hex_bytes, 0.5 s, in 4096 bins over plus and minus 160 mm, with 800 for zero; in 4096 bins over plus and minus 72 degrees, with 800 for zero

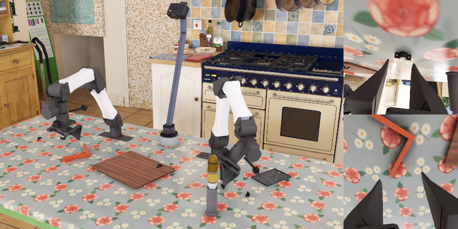R -472 720 1830, 4 100 8, 88 1 -47, 75. L 210 810 1548, -65 75 -9, 13 -1 -99, 44. Camera 1600, 0 32 95, 100 1 0

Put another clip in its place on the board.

80080080080080080000087281589781A7E78036A9
